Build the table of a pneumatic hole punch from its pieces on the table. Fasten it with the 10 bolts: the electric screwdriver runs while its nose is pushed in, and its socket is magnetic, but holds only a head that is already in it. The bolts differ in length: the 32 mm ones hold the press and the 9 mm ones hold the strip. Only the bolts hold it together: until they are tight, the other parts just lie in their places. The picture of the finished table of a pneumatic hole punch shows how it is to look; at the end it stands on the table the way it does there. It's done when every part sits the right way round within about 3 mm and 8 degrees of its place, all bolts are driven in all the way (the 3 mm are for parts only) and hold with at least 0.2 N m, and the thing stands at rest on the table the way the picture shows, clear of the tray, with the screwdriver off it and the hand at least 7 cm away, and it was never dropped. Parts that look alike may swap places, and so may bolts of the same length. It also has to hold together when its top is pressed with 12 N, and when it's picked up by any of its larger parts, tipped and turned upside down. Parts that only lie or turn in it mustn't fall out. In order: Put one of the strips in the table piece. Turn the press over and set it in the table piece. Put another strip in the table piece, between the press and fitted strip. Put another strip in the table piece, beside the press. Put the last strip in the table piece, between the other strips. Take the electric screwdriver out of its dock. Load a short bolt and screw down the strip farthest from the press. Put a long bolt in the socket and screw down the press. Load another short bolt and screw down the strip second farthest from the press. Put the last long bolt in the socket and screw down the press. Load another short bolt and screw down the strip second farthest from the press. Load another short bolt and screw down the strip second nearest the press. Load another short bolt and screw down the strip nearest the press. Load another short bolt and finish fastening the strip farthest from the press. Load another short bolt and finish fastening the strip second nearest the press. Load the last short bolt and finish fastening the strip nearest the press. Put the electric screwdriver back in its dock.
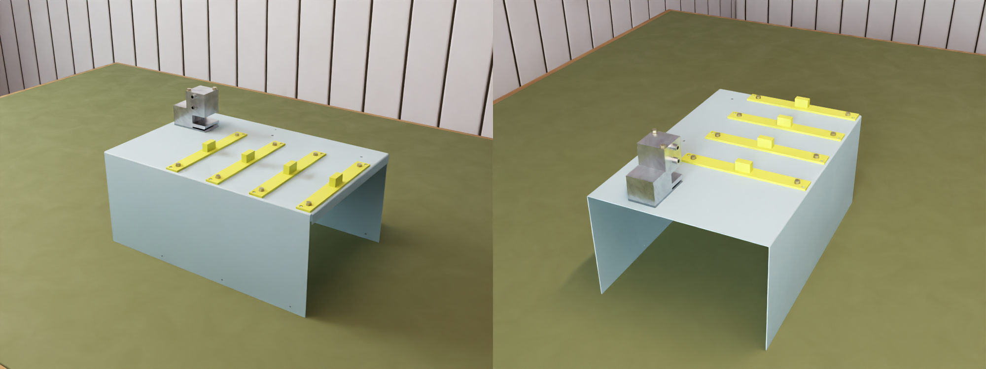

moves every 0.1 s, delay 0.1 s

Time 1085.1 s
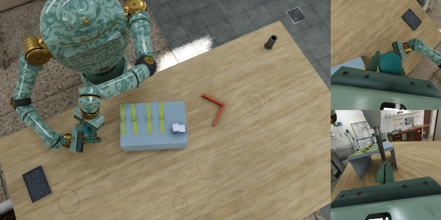C572 R421816319600499502502500400001e316821370 L419774317477589461413500550033e478755385

hold
hold
hold
hold
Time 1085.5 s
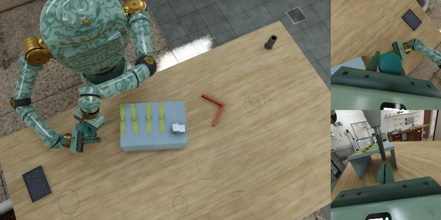C572 R421816319600500502502500400002e316821370 L419774317478589461413500550033e478755385

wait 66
L499499502
hold
hold
L500500501
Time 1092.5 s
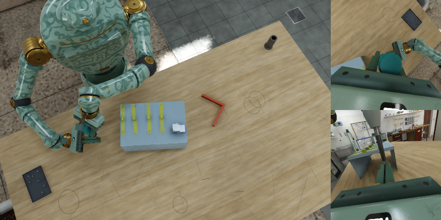C572 R421816319600500502502500400002e316821370 L419774317478589460413500550033e478755385

hold
L500500501
hold
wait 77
R500498500499500499508
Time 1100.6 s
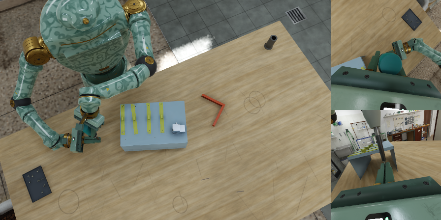C572 R421816319600500502502500400002e316821370 L419774317478589460413500550033e478755385

hold
R500498501500500500500
R500498501500500500508
hold
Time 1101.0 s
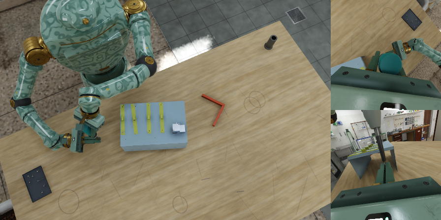C572 R421815319600500503503499400003e316821370 L419774317478589460413500550033e478756385

hold
hold
hold
hold
hold
hold
hold
hold
hold
L500500501
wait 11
L500500502
hold
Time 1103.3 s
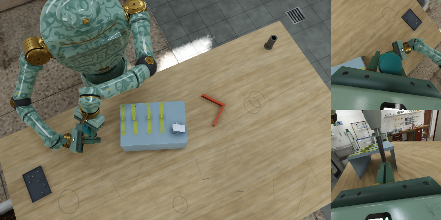C572 R421816319600500503503499400002e316821370 L419774317478589460413500550033e478756385

L500500502
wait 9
L500500501
hold
L500500501
hold
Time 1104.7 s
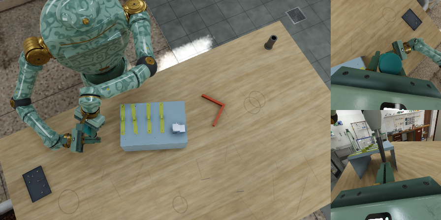C572 R421816319600500503503499400003e316821370 L419775317477589460413500550033e478756385

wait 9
L500501501
hold
hold
hold
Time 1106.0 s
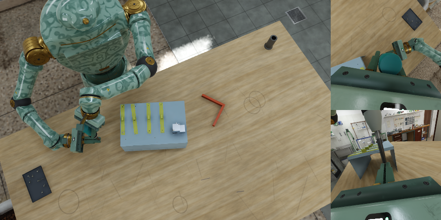C572 R421816319600500503503499400002e316821370 L419775317477589460413500550033e478757385

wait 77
L499500502
L499501502
L500502501
L500503501
L500503501
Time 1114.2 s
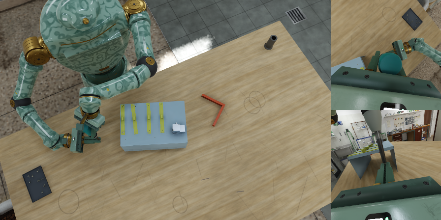C572 R421816319600500503503499400002e316821370 L419776317478589460413500550033e479757385

L500503501
hold
hold
hold
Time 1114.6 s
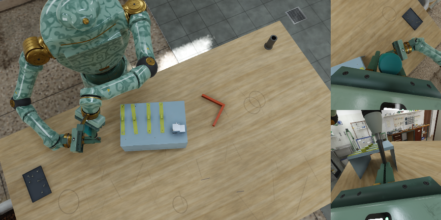C572 R421816319600500503503499400003e316821370 L419776317477589460413500549033e479757385

R500498501
hold
hold
L499498501
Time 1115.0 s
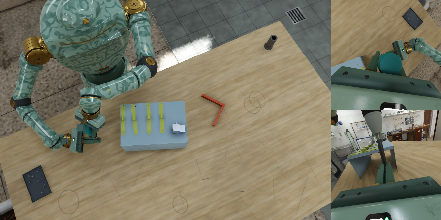C572 R421816319600500503503499400002e316821370 L419776317478589460413500549033e479757385

R500497501 L499496502
hold
R500499500500500500500 L499498501
R500499500
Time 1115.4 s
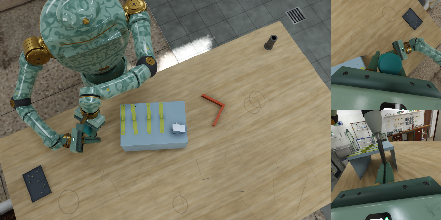C572 R421815319600500503503499400002e316821370 L419776317478589460413501550033e479757385

hold
hold
hold
hold
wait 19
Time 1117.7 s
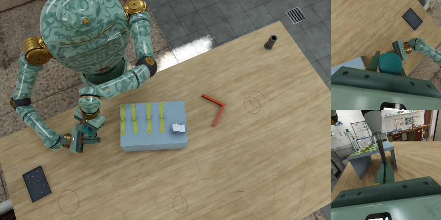C572 R421815319600500503503499400002e316821370 L419776317478589460413501550033e478757385

hold
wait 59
R500500501500500500515
R500500501500500500507 L500498502
hold
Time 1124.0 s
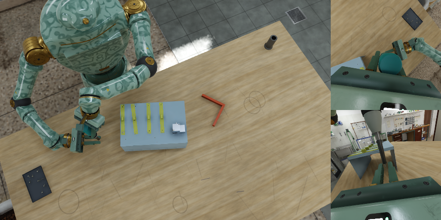C572 R421816319600500503503499400018e316821370 L419776317478589460413500550033e478757385

hold
R500499501
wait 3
L500497501
L500495501
L500493501
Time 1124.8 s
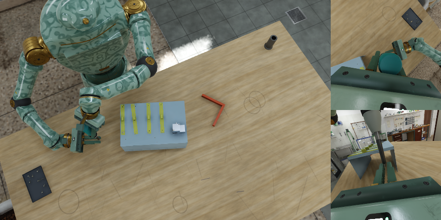C572 R421816319600500503503499400009e316821370 L419775317478589461413500550033e478756385

L500491502
L500491502
L500493501
L500495500
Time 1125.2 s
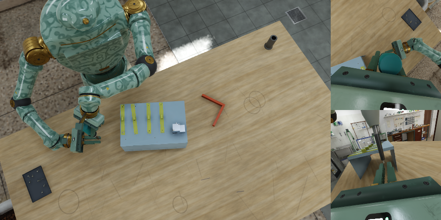C572 R421816319600500503503499400009e316821370 L419773317478589461413500550033e478755385

hold
hold
hold
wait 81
R497499501 L500495501
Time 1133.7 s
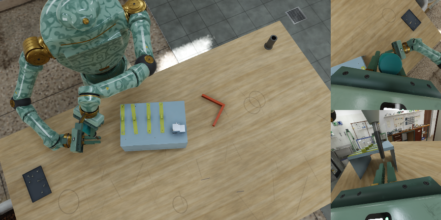C572 R421816319600500503503499400009e316821370 L419772317478589461413500550033e478754385

R494499501 L500492501
R488498500500500501500 L502487504500499500500
R482497500500500502500e488494504 L506483507
R478492500500500507500 L514481512500498500500
